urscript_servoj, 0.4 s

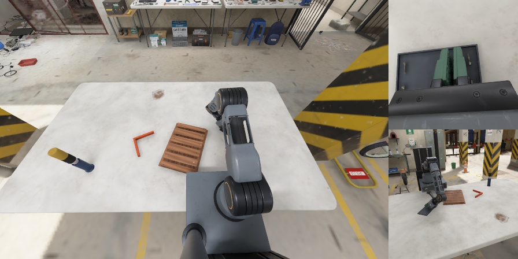R joints -3 64 83 -39 81 -25, 474 -93 26, -52 -66 -55, -78 62 0, 6. Torso joints 478. Base. Camera 10 164 733, 55 -2 -83, -3 -100 0
servoj([-0.0571, 1.1110, 1.4453, -0.6763, 1.4138, -0.4318])
rq_move(238)
set_torso([0.478])
set_base([0.000, 0.000, 0.0000])

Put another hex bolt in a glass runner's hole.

servoj([-0.0585, 1.0646, 1.4834, -0.6703, 1.4086, -0.4433])
rq_move(255)
set_base([0.000, 0.000, -0.0001])
